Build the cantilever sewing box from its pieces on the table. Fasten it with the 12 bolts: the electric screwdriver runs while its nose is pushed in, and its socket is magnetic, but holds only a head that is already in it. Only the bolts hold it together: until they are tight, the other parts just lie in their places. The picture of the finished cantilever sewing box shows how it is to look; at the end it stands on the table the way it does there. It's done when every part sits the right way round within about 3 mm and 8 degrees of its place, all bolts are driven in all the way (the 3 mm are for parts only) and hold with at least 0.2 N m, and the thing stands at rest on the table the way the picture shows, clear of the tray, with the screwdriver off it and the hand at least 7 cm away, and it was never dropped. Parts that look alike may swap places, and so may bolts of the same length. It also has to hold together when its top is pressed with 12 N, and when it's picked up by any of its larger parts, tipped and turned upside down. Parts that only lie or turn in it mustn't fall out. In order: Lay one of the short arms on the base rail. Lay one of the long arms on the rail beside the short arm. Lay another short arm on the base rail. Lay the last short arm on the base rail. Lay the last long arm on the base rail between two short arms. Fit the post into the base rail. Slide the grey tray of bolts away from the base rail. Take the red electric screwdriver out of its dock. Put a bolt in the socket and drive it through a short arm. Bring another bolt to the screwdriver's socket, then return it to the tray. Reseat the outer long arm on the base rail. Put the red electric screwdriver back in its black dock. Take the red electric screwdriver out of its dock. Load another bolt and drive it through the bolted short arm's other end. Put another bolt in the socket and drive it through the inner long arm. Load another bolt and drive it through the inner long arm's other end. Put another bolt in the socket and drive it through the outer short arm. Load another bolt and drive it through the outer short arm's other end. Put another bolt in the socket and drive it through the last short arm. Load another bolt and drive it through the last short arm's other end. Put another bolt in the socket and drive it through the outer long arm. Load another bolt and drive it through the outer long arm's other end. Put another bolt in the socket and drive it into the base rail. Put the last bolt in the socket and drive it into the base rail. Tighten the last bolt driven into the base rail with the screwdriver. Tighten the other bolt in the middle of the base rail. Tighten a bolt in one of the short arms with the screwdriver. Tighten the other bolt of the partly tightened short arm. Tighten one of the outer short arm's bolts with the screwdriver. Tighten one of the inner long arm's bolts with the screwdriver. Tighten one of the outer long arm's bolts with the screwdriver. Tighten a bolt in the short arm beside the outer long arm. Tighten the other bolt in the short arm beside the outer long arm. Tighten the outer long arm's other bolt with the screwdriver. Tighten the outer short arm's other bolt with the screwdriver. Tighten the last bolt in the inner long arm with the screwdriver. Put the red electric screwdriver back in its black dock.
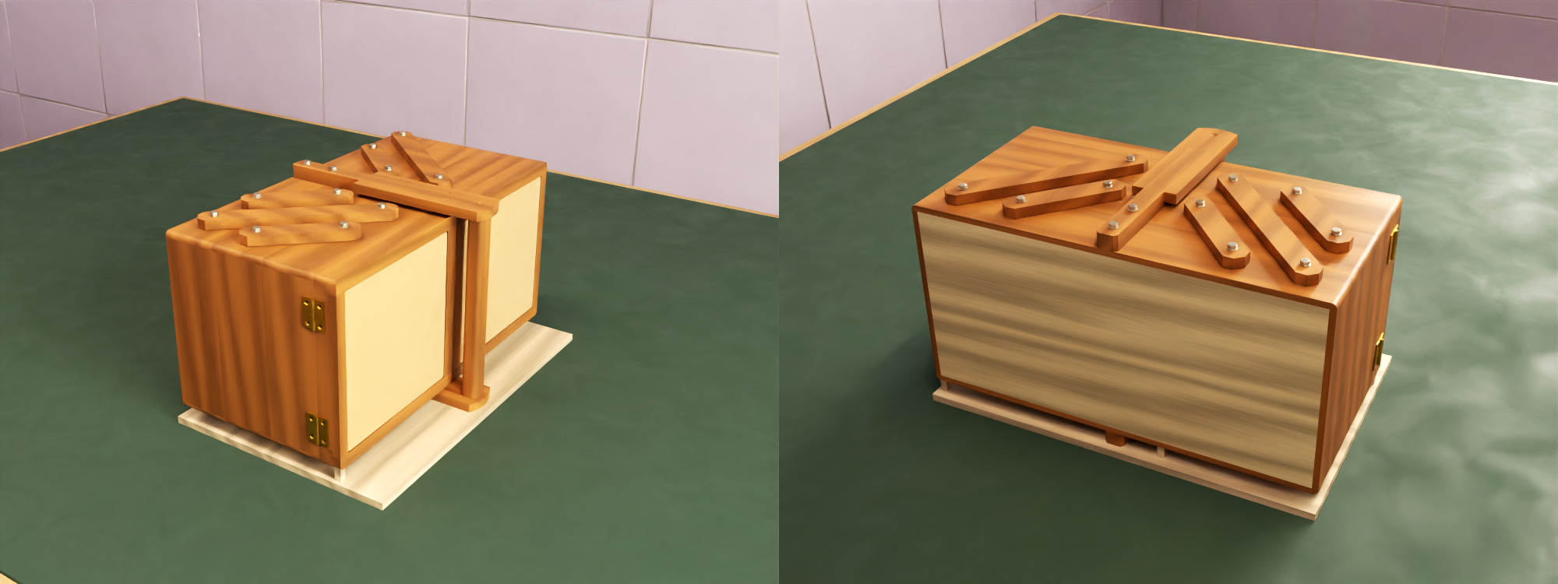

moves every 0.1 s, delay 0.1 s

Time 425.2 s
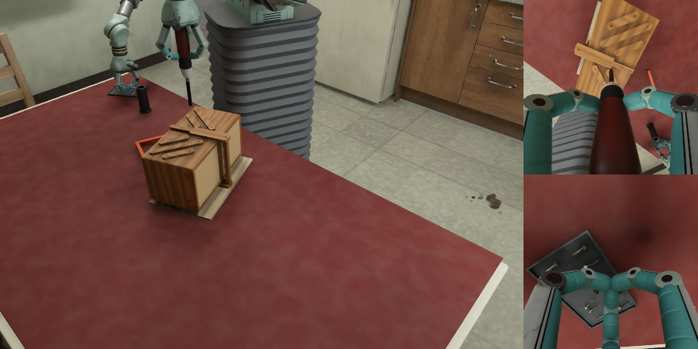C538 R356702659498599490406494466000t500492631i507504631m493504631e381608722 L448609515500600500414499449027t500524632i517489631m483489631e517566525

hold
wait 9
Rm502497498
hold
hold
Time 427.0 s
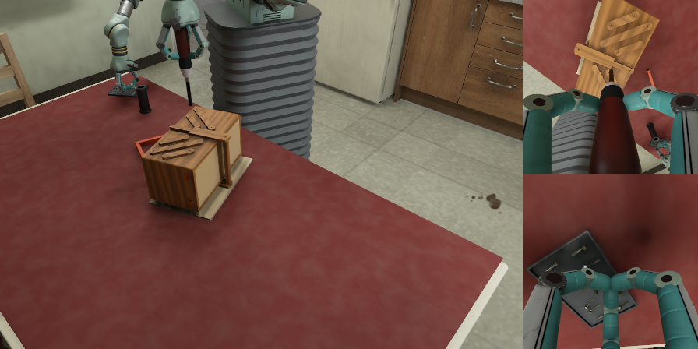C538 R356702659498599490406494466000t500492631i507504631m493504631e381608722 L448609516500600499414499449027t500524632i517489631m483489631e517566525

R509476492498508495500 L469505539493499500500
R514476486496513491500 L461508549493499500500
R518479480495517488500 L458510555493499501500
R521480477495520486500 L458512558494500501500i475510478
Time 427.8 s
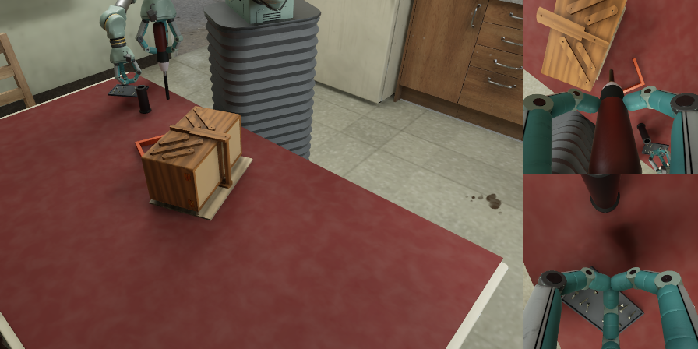C538 R365690648513597481401512495000t500492631i507504631m493504631e380605721 L427616543499599488415493449027t500524632i517489631m483489631e496562527

R523483475496522484500 L468517562502501501500
R522483475497521483500 L470517563e447503516
R521482474497521483500 L472518563504501501500
R522483474498521482500t500503498 L475519564505500501500
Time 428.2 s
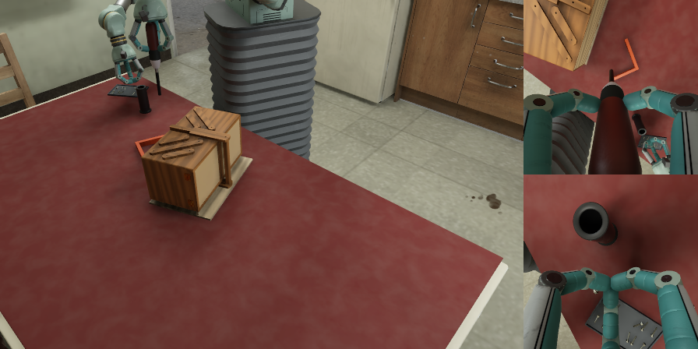C538 R372685640524593473405529516000t500492631i507504631m493504631e381607719 L417622561498599489414493449027t500524632i517489631m483489631e481563531

R522485475498521482500 L477520565506500500500i475510478m521507484
R523487475498521482500 L480520563506500499500
R522489475499520482500 L483521559506500499500
R522492475499520482500 L488521547505500499500
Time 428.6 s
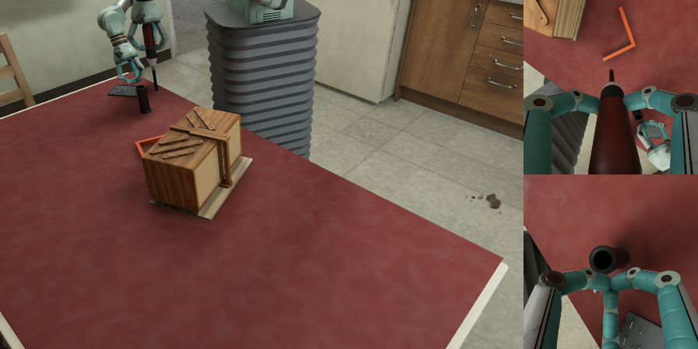C538 R378681631533587464418545534000t500492631i507504632m493504631e381609717 L410628580499600494414496449027t500524632i517489631m483489631e466565537

R521494474500520481500 L493519531
R522497474501520481500 L498514516
R522498474501519481500 L501508507502500500500
R522499475501519481500 L502503502501500500500
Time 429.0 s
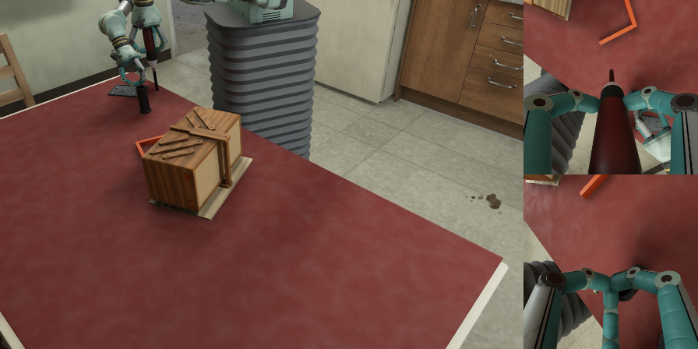C538 R384679623542580457437560549000t500492631i507504632m493504631e382614714 L408634590500600497414498449027t500524632i517489631m483489631e457570541

R520500476501519480500
R519501476501518480500
R518502477502518479500
R518502477502517479500
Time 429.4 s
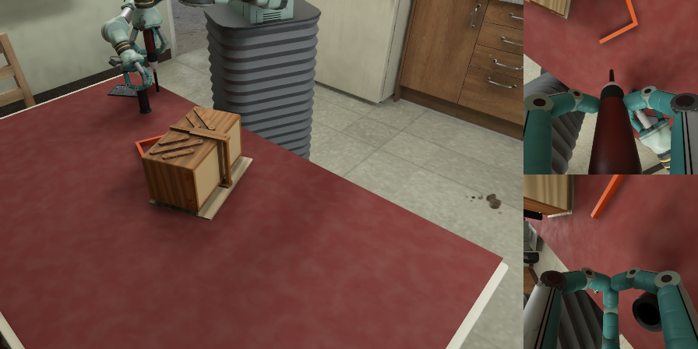C538 R390680615548571449461570560000t500492631i507504632m493504631e384620711 L408635590500600498414499449027t500524632i517489631m483489631e457571541

R518502477502517479500
R519502477503517479500 Lt500491495
R518501478503517479500
R517501478504516479500
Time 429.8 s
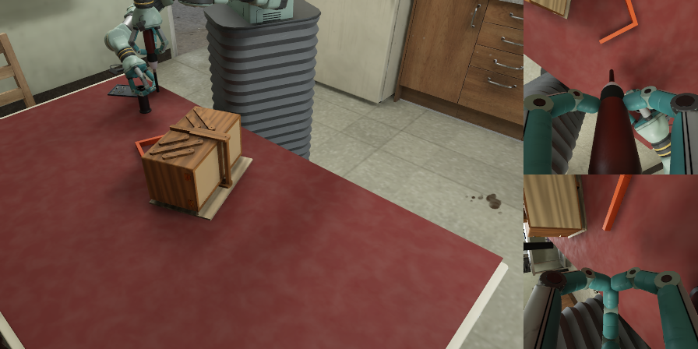C538 R396680607553560441491574567000t500492631i507504632m493504631e387628707 L408635590500600498414499449027t500524632i517489631m483489631e457571541

R516501479504516478500 Li476510479
R516501478504515478500
R516502478503515477500
R515502478503515477500
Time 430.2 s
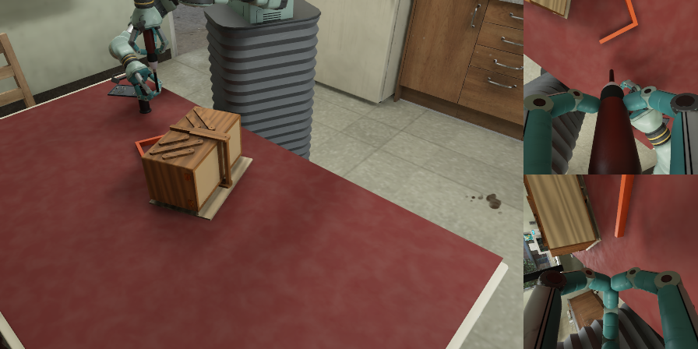C538 R400681601556552435515571569000t500492631i507504632m493504631e389632705 L408635590500600498414499449027t500524632i517489631m483489631e457571541

R515502479504514477500
R515501479504514477500
R514501479505513477500
R513501480504512478500
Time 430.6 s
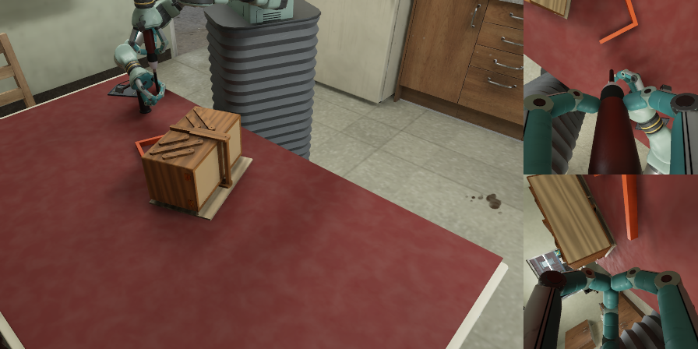C538 R404682594557541428541561567000t500492631i507504632m493504631e393639701 L408635590500600498414499449027t500524632i517489631m483489631e457571541

R511501483504511481500
R509500488502508486500
hold
hold
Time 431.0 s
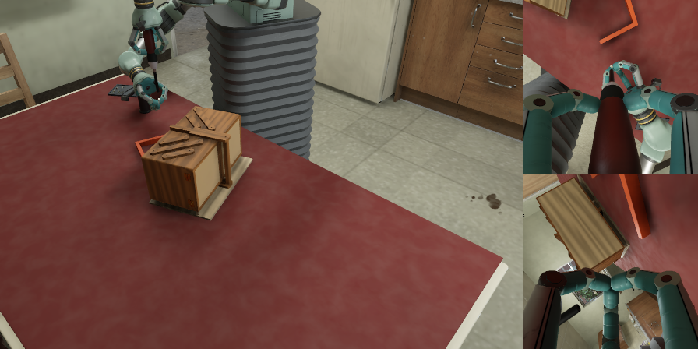C538 R407682588556532424559549564000t500492631i507504632m493504631e396644698 L408635590500600498414499449027t500524632i517489631m483489631e457571541

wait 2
Li476511478
hold
Li476511479m521507485
hold
Rm502496499
hold
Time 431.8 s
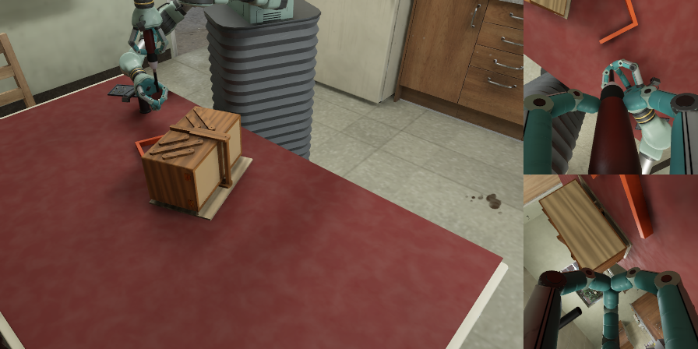C538 R407682588555531423561548563000t500492631i507504632m493504631e397645698 L408635590500600498414499449027t500524632i517489631m483489631e457571541

hold
hold
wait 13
Rm501496498
hold
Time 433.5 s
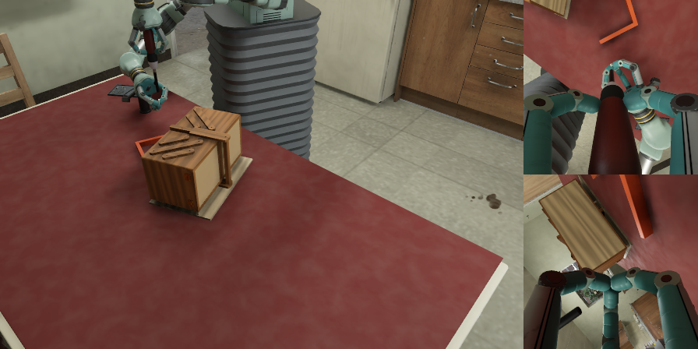C538 R407682588555531423561548563000t500492631i507504632m494504632e397645698 L408635590500600498414499449027t500524632i517489631m483489631e457571541

hold
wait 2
L501500500500495500500
L501505498500485500500
L501509496500474500500
